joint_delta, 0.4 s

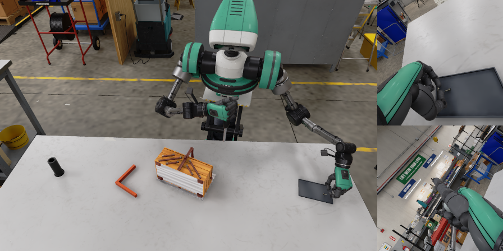R joints 56 19 -33 103 120 -46 40, 442 89 431, -62 75 21, 78 61 13, 0, tips 68 94 79, 22 33 67, 5 30 59, -11 28 54, -27 34 66. L joints 16 36 30 85 45 -73 -8, 498 551 22, 6 -19 -98, -95 -30 0, 0, tips 17 -36 106, 19 -58 108, 6 -43 74, -10 -40 66, -21 -39 60. Torso joints 204. Base. Camera 1273 101 1053, -70 -19 -69, -26 97 -1

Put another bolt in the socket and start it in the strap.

R502501499500499499501500t496501500i500501495m500503498r500502496l500501496 L506498487463527516444499t500500500i500500500m500500500r500500500l500500500 B500500500
